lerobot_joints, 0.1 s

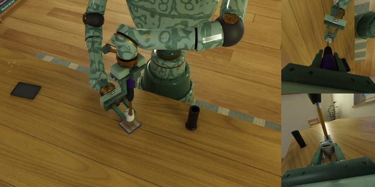R joints 17 18 -41 71 -58 35 -124, 471 -17 64, 49 86 -14, 87 -50 0, 35. L joints 88 9 -91 81 117 -105 -11, 481 -2 244, 1 -1 -100, -90 44 -1, 35. Torso joints 385. Base. Camera 1075 285 989, -60 -25 -76, -37 93 -1
{"right_j1.pos": 17.5, "right_j2.pos": 18.4, "right_j3.pos": -40.9, "right_j4.pos": 71.1, "right_j5.pos": -57.6, "right_j6.pos": 35.4, "right_j7.pos": -124.2, "right_grip.pos": 32, "left_j1.pos": 88.2, "left_j2.pos": 9.3, "left_j3.pos": -90.6, "left_j4.pos": 80.6, "left_j5.pos": 116.6, "left_j6.pos": -104.8, "left_j7.pos": -11.5, "left_grip.pos": 31, "t1.pos": 385.4, "forward.pos": 0.0, "left.pos": 0.0, "turn_left.pos": 0.0}

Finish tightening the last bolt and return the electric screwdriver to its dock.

{"right_j1.pos": 17.5, "right_j2.pos": 18.3, "right_j3.pos": -40.8, "right_j4.pos": 71.0, "right_j5.pos": -57.5, "right_j6.pos": 35.4, "right_j7.pos": -124.2, "right_grip.pos": 30, "left_j1.pos": 87.6, "left_j2.pos": 9.3, "left_j3.pos": -90.4, "left_j4.pos": 80.3, "left_j5.pos": 116.4, "left_j6.pos": -104.4, "left_j7.pos": -12.2, "left_grip.pos": 22, "t1.pos": 385.2, "forward.pos": 0.0, "left.pos": 0.0, "turn_left.pos": 0.0}
